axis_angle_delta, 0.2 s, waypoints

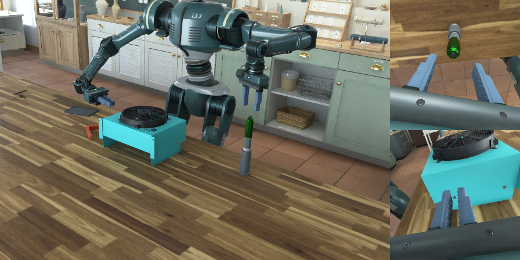R 400 -199 140, 0 98 -19, 100 0 0, 11. L 338 484 284, -1 0 -100, -35 -94 1, 56. Base. Camera 1639 1157 770, -75 -53 -38, -59 80 5

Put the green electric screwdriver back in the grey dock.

right position: -0.1 -2.0 1.0; rotation: -0.96 -0.10 -0.27 0.2
left position: 0.0 0.0 0.0; rotation: 0.26 -0.09 0.96 0.1
base: 0.0 0.0 0.0
